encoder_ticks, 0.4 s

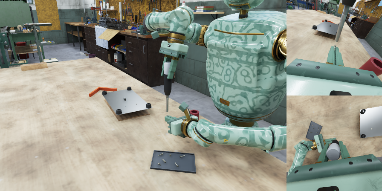R joints 117 13 -87 98 127 -114 122, 503 2 1019, 26 0 -96, 0 -100 0, 31. L joints 45 31 -48 89 134 -61 117, 499 13 831, 0 -98 -20, -100 0 0, 2. Torso joints 236. Base. Camera 958 655 1251, -44 -82 -37, -88 48 -2
3375,2193,1058,3160,3488,755,3438,31,2555,2400,1501,3063,3576,1355,3379,2,236,0,0,2048

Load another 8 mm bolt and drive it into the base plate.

3360,2196,1051,3174,3465,767,3442,0,2555,2400,1501,3063,3576,1355,3378,3,236,0,0,2048
